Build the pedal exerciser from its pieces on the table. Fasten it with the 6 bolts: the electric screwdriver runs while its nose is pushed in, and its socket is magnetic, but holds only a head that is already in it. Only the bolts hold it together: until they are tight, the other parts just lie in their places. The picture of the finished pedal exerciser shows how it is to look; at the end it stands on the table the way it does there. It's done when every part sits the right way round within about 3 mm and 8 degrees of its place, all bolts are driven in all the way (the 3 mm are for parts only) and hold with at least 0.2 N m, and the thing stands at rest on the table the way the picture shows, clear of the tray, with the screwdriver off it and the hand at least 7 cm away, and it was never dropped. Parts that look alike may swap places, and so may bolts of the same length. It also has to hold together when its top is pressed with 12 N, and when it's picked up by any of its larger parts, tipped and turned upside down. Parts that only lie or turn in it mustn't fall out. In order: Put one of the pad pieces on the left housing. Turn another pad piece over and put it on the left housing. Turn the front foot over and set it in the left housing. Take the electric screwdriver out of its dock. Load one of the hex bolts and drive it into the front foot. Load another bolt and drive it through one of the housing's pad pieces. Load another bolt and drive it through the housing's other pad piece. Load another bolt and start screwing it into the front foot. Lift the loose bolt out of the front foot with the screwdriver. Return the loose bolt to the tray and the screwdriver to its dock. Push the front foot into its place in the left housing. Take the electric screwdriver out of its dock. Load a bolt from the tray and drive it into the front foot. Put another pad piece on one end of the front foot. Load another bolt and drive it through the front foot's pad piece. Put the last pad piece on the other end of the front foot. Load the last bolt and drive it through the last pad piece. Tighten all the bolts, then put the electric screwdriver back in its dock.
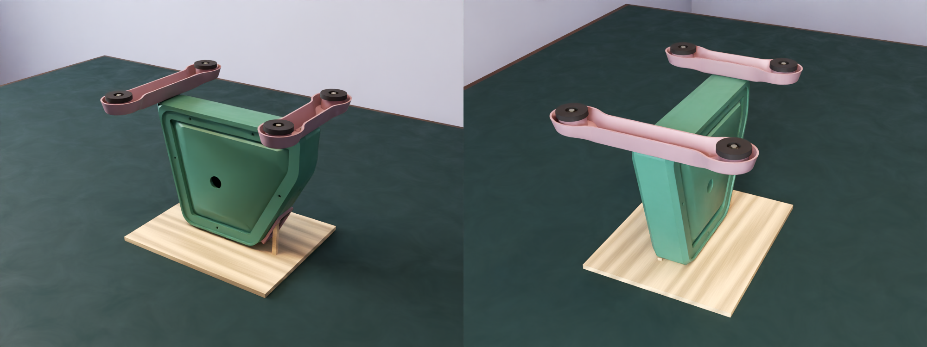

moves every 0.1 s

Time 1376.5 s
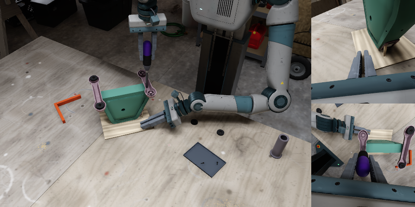C544 R494660482497600500401497484033e432600538 L486738463412546489488501599008e630707475

hold
hold
hold
hold
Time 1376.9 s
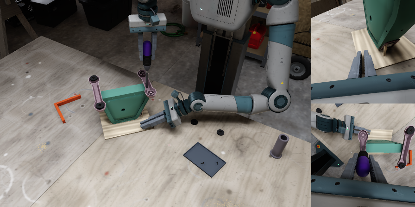C544 R494660482498600500401498484033e432600538 L486738463412546489488501599008e630707475

hold
hold
hold
hold
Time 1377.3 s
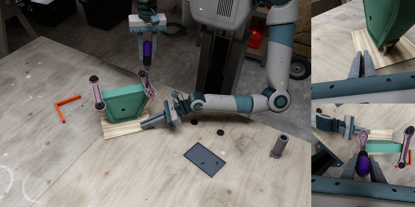C544 R494660482497600500401497484033e432600538 L486738463412546489488501599008e630707475

hold
hold
hold
hold
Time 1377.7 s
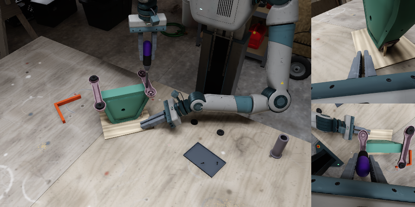C544 R494660482497600500401498484033e432600538 L486738463412546489488501599008e630707475

hold
hold
hold
hold
